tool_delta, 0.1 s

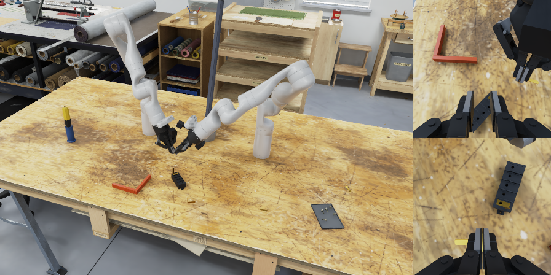R -140 944 1416, 39 90 -18, -70 16 -70, 1. L -95 881 1325, -63 74 21, 32 0 95, 19. Camera 1078, 2 53 85, 100 -3 0

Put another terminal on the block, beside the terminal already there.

R502529496510509537499 L514499531501500500500
